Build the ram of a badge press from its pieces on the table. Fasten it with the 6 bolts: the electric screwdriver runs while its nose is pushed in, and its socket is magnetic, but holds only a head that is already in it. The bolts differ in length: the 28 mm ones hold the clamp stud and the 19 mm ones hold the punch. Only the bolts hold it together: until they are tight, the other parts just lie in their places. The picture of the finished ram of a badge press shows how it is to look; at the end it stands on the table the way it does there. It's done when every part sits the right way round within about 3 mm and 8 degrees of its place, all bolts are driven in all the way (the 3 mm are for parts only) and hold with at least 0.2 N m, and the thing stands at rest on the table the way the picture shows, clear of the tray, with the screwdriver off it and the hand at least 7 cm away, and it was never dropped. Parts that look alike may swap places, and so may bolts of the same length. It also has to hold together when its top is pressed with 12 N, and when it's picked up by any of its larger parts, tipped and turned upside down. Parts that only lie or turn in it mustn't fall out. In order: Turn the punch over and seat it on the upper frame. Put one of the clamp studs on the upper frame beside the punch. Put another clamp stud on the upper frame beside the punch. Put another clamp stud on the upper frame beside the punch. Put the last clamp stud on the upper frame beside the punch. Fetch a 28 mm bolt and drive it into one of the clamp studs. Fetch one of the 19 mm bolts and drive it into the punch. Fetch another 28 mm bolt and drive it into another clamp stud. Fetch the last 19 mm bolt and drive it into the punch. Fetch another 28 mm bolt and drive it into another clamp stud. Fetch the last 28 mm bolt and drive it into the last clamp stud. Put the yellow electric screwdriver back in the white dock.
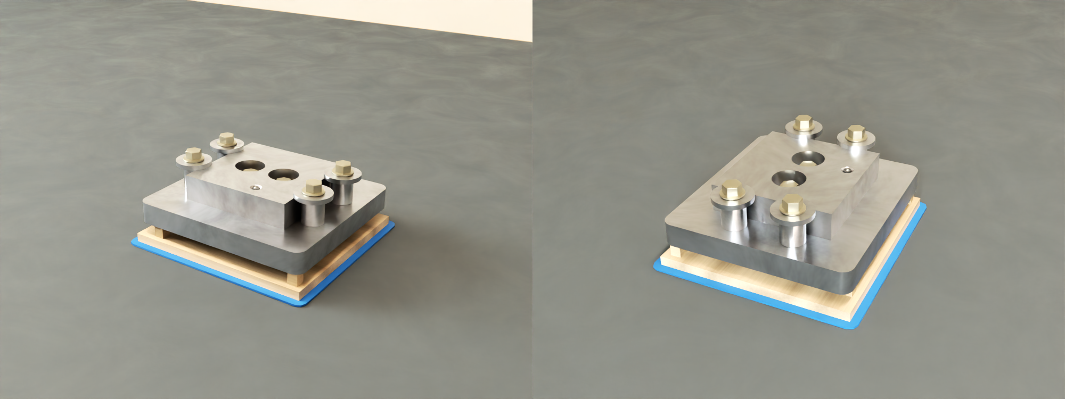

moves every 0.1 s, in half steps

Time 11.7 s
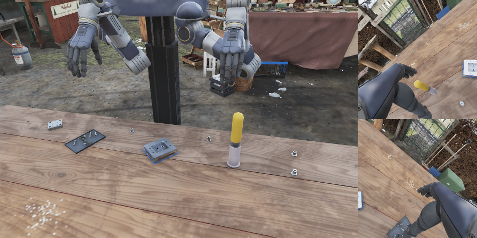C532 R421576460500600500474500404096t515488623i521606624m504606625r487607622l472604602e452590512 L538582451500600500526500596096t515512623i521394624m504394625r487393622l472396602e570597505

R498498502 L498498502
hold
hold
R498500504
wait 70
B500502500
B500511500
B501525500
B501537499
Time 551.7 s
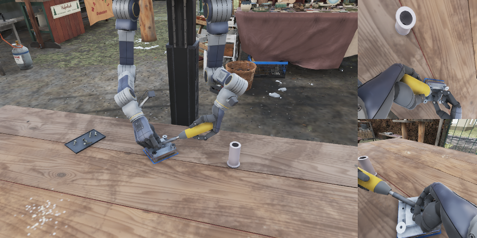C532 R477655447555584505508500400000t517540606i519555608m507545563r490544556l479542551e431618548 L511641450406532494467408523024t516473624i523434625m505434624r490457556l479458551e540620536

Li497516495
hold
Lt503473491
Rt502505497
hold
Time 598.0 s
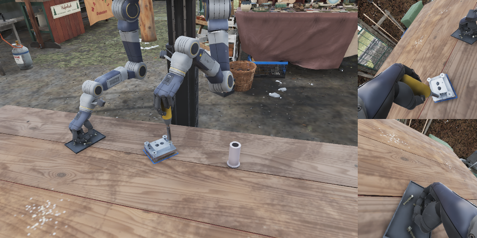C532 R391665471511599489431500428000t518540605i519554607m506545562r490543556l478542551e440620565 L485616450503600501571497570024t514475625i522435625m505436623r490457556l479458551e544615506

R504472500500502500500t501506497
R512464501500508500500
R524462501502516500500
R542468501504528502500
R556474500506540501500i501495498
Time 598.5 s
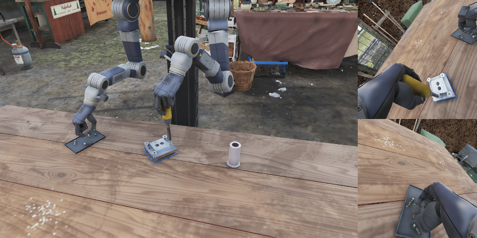C532 R398656470509599490420501440000t518540605i519555607m506545562r490543556l478542551e440620565 L485616450503600501571497570024t514475625i522435625m505436623r490457556l479458551e544615506

R568486500506550501500
R572494498506556503500
R576504497506558503500
R576510497506558503500e458496432
R570518500506552501500
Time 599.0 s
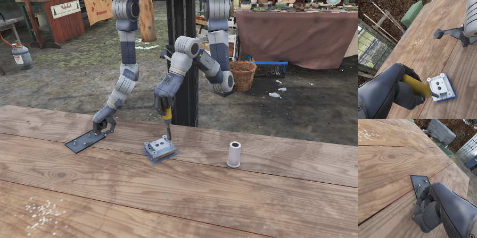C532 R418657470502600492401501487000t518540605i519554607m506545562r490543556l478542551e433620556 L485616450503600501571497570024t514475625i522435625m505436623r490457556l479458551e544615506

R557524503506544501500
R543530503506532501500 L500496502
R526530501504520500500
R512526501502510498500
R504520502
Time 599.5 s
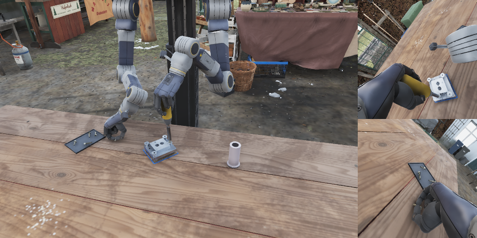C532 R426664470500600495400500510000t518540605i519554607m506545562r490543556l478542551e431618545 L485616450503600501571497570024t514475625i522435625m505436623r490457556l479458551e544615506

R500510500
R498504500t500503498i500497498
Rt500501500i500499500
R500500502t500499500i500501500
Rt500497500i500503500
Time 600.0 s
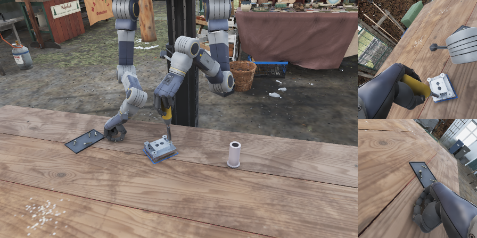C532 R426666470500600495400500509000t518540606i519555607m506545562r490543556l478542551e431618545 L485616450503600501571497570024t514475625i522435625m505436623r490457556l479458551e544615506

Rt500496500i500504500
Rt500494500i499506500m500500501r500500501l500500501
Rm500499505r500500503l500498504
Rm500499506r500499503l500499503
Rt499498501m500500506r500498507l500499504
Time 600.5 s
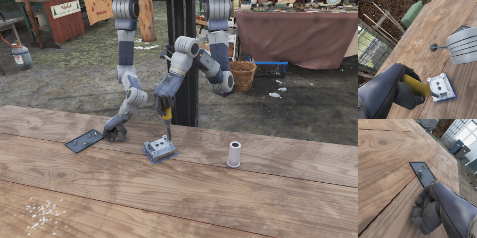C532 R426666470500600495400500509004t518534605i518561607m506544568r490542559l478541554e431618545 L485616450503600501571497570024t514475625i522435625m505436623r490457556l479458551e544615506

Rm500500506
Rm500500502r500500504l501498504
Rm500500502r500500502l501498503
Rm500500502r500500502l501499503
hold
Rm500500502
Rm500500502
hold
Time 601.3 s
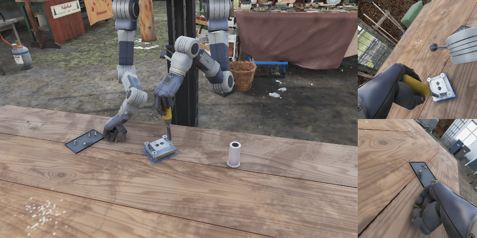C532 R426666470500600495400500509005t517532606i518562607m507544573r490540566l479539559e431618545 L485616450503600501571497570024t514475625i522435625m505436623r490457556l479458551e544615506

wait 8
R500498502
R500494502
R502488502500498500500
R500482502498494500500
R500480502498486500500
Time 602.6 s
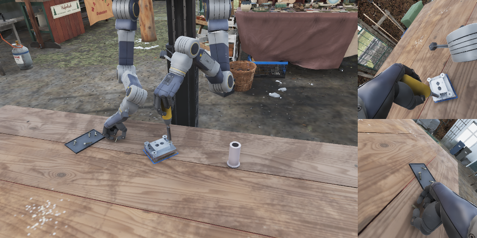C532 R426663469500600495400501507005t517532606i518562607m507544574r490541566l479539559e431618546 L485616450503600501571497570024t514475625i522435625m505436623r490457556l479458551e544615506

R500482500498472500500
R498486500498460500500t500501500
R498490500496452500500
R500492500496446498500
R500494500496442498500
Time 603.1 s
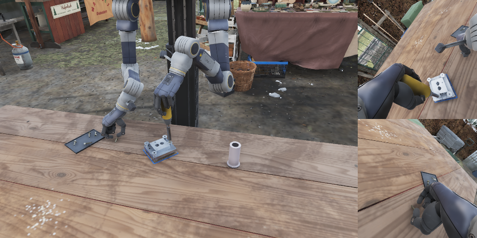C532 R426660469503600493405501469005t517533606i518562607m507544574r490541566l479539559e434620558 L485616450503600501571497570024t514475625i522435625m505436623r490457556l479458551e544615506

R498494498496442498500
R498494498496442498500t500503499i500497499m500500498r500500499l500500499
R498496498496442498500t501505497i501495498m500500497r500500497l500500497
R498496500496444498500i501495498m500500497l501500497
R498496500496444498500t500498501i500501501m500500502r500500501l500500502
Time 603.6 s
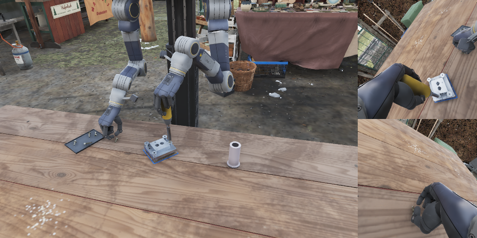C532 R425659468510599493439501421000t518538604i519557606m507544571r490540563l479539557e442620570 L485616450503600501571497570024t514475625i522435625m505436623r490457556l479458551e544615506

R498494498496442496500i499503502m500500502l500500502
R498496498498442496500
R498494498498442496500m500500501r500500501l500500501
R500494498498442496500
R500494498500442496500
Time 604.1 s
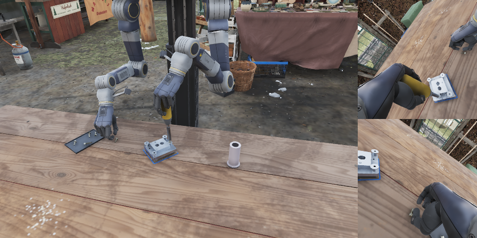C532 R425658467515599498488500401003t518534606i518560608m507543574r490540566l479539560e442620568 L485616450503600501571497570024t514475625i522435625m505436623r490457556l479458551e544615506

R500494498500440496500
R500496498500440496500
R500496498500442496500
R502494498502442496500
R500494496502442496500
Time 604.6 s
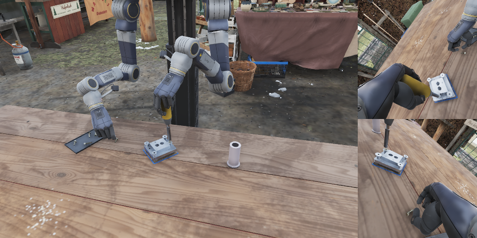C532 R425657466517598508542500409003t518534606i518560608m507543574r490540566l479539560e432620556 L485616450503600501571497570024t514475625i522435625m505436623r490457556l479458551e544615506

R500496496502442496500e442486448
R502496498502444498500 Lt503474492
R500496500502444498500
R502496500504442498500
R502496498504442498500
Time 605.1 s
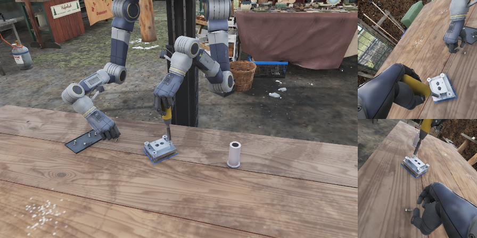C532 R425656466512597519583500445003t518534606i518560608m507543574r490540566l479539560e418614542 L485616450503600501571497570024t515475625i522435625m505436623r490457556l479458551e544615506

R504498498504444498500
R502500498504446498500
R502500500502450500500
R502504500502460500500
R502506500502472500500
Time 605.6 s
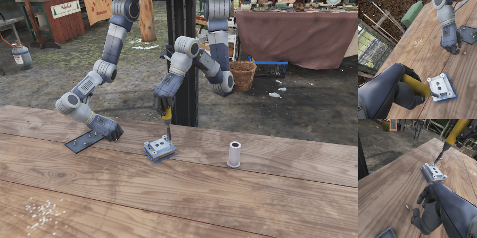C532 R425657465504597525599500486003t518534606i518560608m507543574r490540566l479539560e412606527 L485616450503600501571497570024t515475625i522435625m505436623r490457556l479458551e544615506

R502506500500486500500
R502506502500494500500
hold
hold
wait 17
R500500502
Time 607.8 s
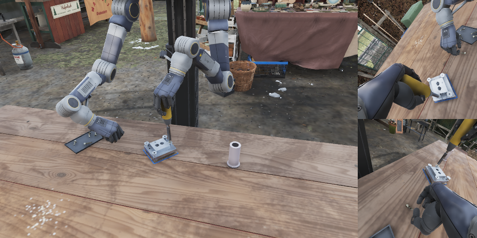C532 R425658465502597526600500491003t518534606i518560608m507543574r490540566l479539560e411604525 L485616450503600501571497570024t515475625i522435625m505436623r490457556l479458551e544615506

R501504506500502500500
R503510510500506500500
R504518516500508500500
R504522516500508500500
R502522514500506500500
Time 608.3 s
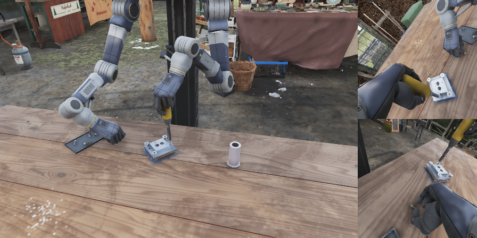C532 R426663468504597526599500485003t518534606i518560608m507543574r490540566l479539560e412607528 L485616450503600501571497570024t515475625i522435625m505436623r490457556l479458551e544615506

R501520508498504500500
R500518504
R500512502
R500508504
hold
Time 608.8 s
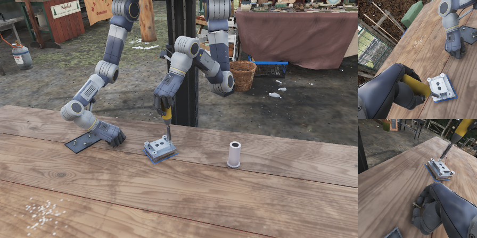C532 R426666468505597525599500484003t518534606i518560608m507543574r490540566l479539560e413608529 L485616450503600501571497570024t515475625i522435625m505436623r490457556l479458551e544615506

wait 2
Rt500502499i500498499m500500499r500500499l500500499
Rt500505498i501496498m500500497r500500497l501500498
Rt500506498i501494498l501500497
R502502504m500500497r500500497
Rt500503499m500500497r500500497l501500497
Rt500501500m500500497
